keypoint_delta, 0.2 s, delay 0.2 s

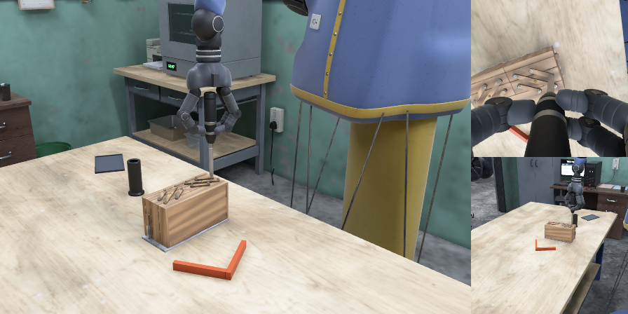R -62 358 1073, 1 100 -9, 91 3 40, 15, tips 0 -24 159, 15 15 158, -15 14 159. Base. Camera 593, 0 37 93, 100 0 0

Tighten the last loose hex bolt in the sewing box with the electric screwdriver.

R500501500514501506486500494t500512495i500491496m500490495 B500500500
